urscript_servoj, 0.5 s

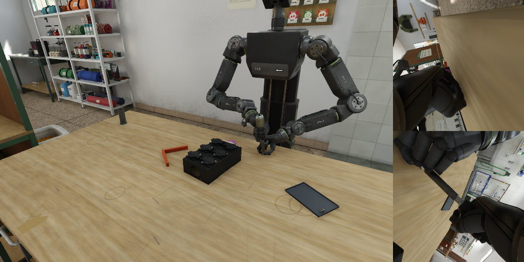R joints 25 16 -60 102 16 -36 -63, 487 107 113, 88 19 -44, -26 96 -9, 0, tips 30 54 86, 16 30 58, 5 26 62, -7 23 59, -18 23 58. L joints -8 39 -41 110 6 -13 -50, 407 103 5, 85 1 -53, -1 100 -1, 0, tips 16 -34 90, 16 -45 91, 6 -38 53, -9 -36 47, -18 -35 42. Torso joints 750. Base. Camera 1338 426 577, -72 -55 -42, -59 81 -5
servoj([0.4433, 0.2744, -1.0462, 1.7813, 0.2736, -0.6204, -1.0930]) # right
rq_move(255) # right
set_thumb([0.030, 0.054, 0.086]) # right
set_index([0.016, 0.030, 0.058]) # right
set_middle([0.005, 0.026, 0.062]) # right
set_ring([-0.007, 0.023, 0.059]) # right
set_little([-0.018, 0.023, 0.058]) # right
servoj([-0.1350, 0.6808, -0.7151, 1.9218, 0.0976, -0.2269, -0.8805]) # left
rq_move(255) # left
set_thumb([0.016, -0.034, 0.090]) # left
set_index([0.016, -0.045, 0.091]) # left
set_middle([0.006, -0.038, 0.053]) # left
set_ring([-0.009, -0.036, 0.047]) # left
set_little([-0.018, -0.035, 0.042]) # left
set_torso([0.750])
set_base([0.000, 0.000, 0.0000])

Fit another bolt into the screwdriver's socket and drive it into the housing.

servoj([0.3109, 0.2541, -1.0178, 1.8499, -0.0016, -0.5847, -1.1065]) # right
set_thumb([0.029, 0.055, 0.085]) # right
set_index([0.017, 0.037, 0.045]) # right
set_middle([0.004, 0.039, 0.049]) # right
set_ring([-0.009, 0.037, 0.045]) # right
set_little([-0.019, 0.035, 0.036]) # right
servoj([-0.1347, 0.6799, -0.7154, 1.9221, 0.0973, -0.2282, -0.8806]) # left
set_thumb([0.016, -0.039, 0.087]) # left
set_index([0.017, -0.039, 0.088]) # left
set_ring([-0.009, -0.037, 0.047]) # left
